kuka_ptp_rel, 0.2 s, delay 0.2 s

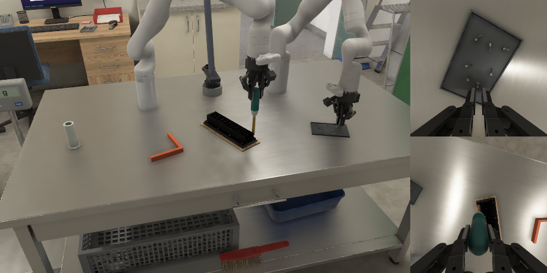R joints 34 41 -14 65 9 75 -34, 484 52 218, -1 1 -100, 25 -97 -1, 31. L joints -28 40 -19 109 22 34 80, 471 438 40, -1 0 -100, -100 -7 1, 10. Camera 1579 -364 778, -82 17 -54, 21 98 -2

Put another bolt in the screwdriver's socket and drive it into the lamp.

R: PTP_REL {A1 0.00, A2 0.03, A3 0.01, A4 0.15, A5 0.00, A6 -0.17, A7 -0.02}
R: GRIP(0.0)
L: PTP_REL {A1 0.18, A2 0.53, A3 0.32, A4 0.15, A5 0.28, A6 -0.69, A7 -0.21}
